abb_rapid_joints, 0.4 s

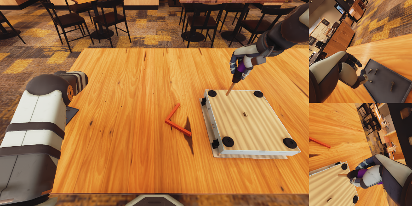R joints 153 46 52 98 69 -20 -64, 507 -284 269, -2 -17 -98, 94 34 -8, 25, tips 13 16 105, 18 52 106, 4 54 106, -11 46 102. L joints 107 6 -11 56 68 -67 75, 476 447 30, -5 7 -100, 82 -56 -8, 3, tips 15 -28 91, 15 -52 91, 5 -36 62, -8 -34 56. Torso joints 588. Base. Head 0 50. Camera 132 -1 557, 64 0 -77, 0 -100 0
T_ROB_R: MoveAbsJ [153.0,45.9,52.2,97.5,68.8,-20.3,-63.6], vmax, fine, tool0;
T_ROB_R: g_MoveTo 24.6;
T_ROB_R: Set_thumb [13.1,15.9,104.7];
T_ROB_R: Set_index [18.0,52.3,105.8];
T_ROB_R: Set_middle [3.6,54.0,105.8];
T_ROB_R: Set_ring [-10.6,46.3,102.1];
T_ROB_L: MoveAbsJ [107.5,6.2,-11.1,56.4,67.5,-67.2,74.7], vmax, fine, tool0;
T_ROB_L: g_MoveTo 3.5;
T_ROB_L: Set_thumb [14.8,-27.8,90.7];
T_ROB_L: Set_index [15.0,-51.6,91.3];
T_ROB_L: Set_middle [5.3,-36.3,62.3];
T_ROB_L: Set_ring [-8.2,-34.0,55.8];
Set_torso [588.3];
Set_base [0.0,0.0,0.0];
Set_head [0.0,49.9];

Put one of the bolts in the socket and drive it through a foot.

T_ROB_R: MoveAbsJ [153.1,45.8,52.2,97.5,68.9,-20.4,-63.6], vmax, fine, tool0;
T_ROB_R: g_MoveTo 10.0;
T_ROB_R: Set_thumb [13.7,37.5,99.7];
T_ROB_R: Set_index [17.1,39.7,101.4];
T_ROB_R: Set_middle [4.0,44.9,101.8];
T_ROB_L: MoveAbsJ [106.3,7.6,-7.9,56.4,66.9,-63.8,76.2], vmax, fine, tool0;
T_ROB_L: g_MoveTo 3.1;
T_ROB_L: Set_thumb [14.8,-27.7,90.7];
T_ROB_L: Set_middle [5.2,-36.3,62.5];
T_ROB_L: Set_ring [-8.2,-34.0,55.9];
Set_base [-0.1,0.1,0.0];
